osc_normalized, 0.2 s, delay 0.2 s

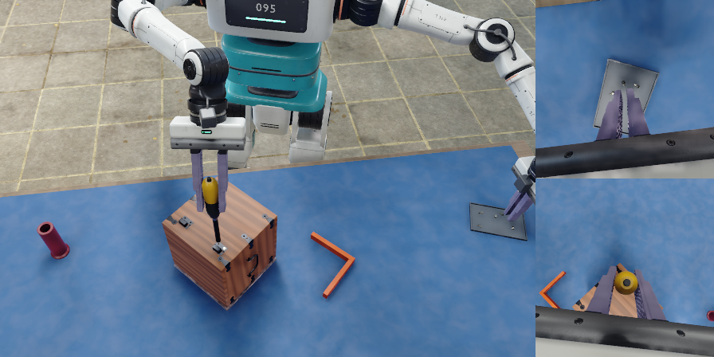R 667 -12 367, 45 7 -89, 14 -99 0, 30. L 331 714 42, 0 -2 -100, 93 35 -1, 9. Base. Camera 1166 181 1091, -62 -11 -78, -17 98 1

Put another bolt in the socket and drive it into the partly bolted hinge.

[0.000, 0.000, 0.000, 0.000, 0.000, 0.000, 1.00, 0.004, -0.002, -0.011, 0.000, 0.000, 0.000, 0.85, 0.000, 0.000, 0.000]
